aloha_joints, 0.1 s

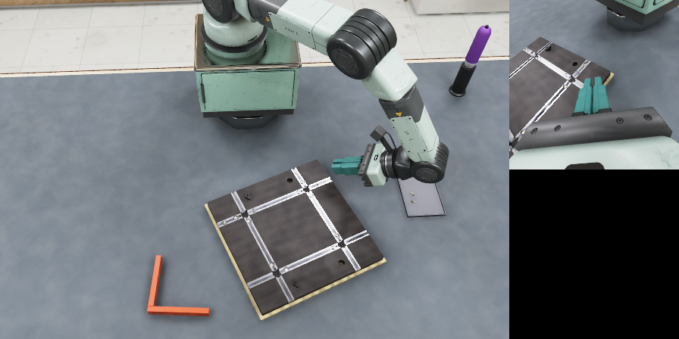R joints -39 74 16 78 -26 90 1, 285 213 71, -36 -77 -52, -91 42 1, 6. Camera 1001 -31 1071, -58 3 -81, 5 100 0
[-0.679, 1.294, 0.273, 1.354, -0.454, 1.577, 0.026, 0.06]

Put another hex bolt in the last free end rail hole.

[-0.710, 1.294, 0.245, 1.415, -0.544, 1.578, -0.020, 0.07]
